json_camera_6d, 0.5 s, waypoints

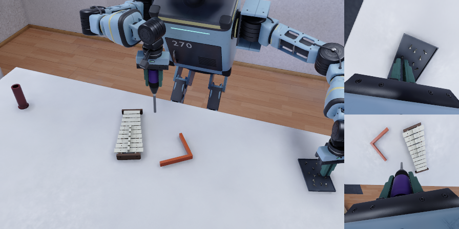R -67 -118 1178, -1 74 67, -100 -5 5, 38. L 564 211 1172, 0 75 66, -99 8 -9, 8. Base. Camera 965, 0 -75 -67
{"right": {"position": [-0.067, -0.118, 1.178], "rotation": [-0.072, 0.669, -0.740, -0.997, -0.054, 0.049], "gripper": 0.038}, "left": {"position": [0.564, 0.211, 1.172], "rotation": [0.115, 0.660, -0.743, -0.993, 0.075, -0.087], "gripper": 0.008}, "base": [0.000, 0.000, 0.000]}

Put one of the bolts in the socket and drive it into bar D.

{"right": {"position": [-0.067, -0.119, 1.177], "rotation": [-0.072, 0.669, -0.740, -0.997, -0.054, 0.049], "gripper": 0.001}, "left": {"position": [0.564, 0.219, 1.181], "rotation": [0.098, 0.661, -0.744, -0.995, 0.063, -0.074], "gripper": 0.009}, "base": [0.000, 0.000, 0.000]}
